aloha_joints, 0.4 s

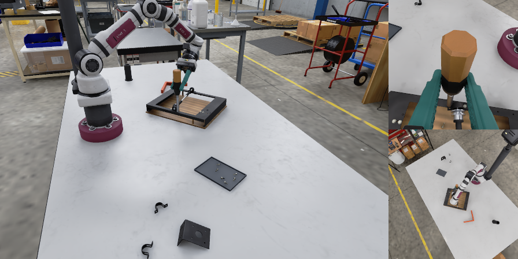R joints -17 50 80 -68 123 -65, 327 -4 161, -55 -61 -57, -74 67 -1, 30. Camera 53 -998 575, 29 81 -52, 94 -33 1
[-0.302, 0.875, 1.403, -1.182, 2.148, -1.141, 0.38]

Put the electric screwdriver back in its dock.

[-0.300, 0.876, 1.403, -1.178, 2.144, -1.142, 0.00]
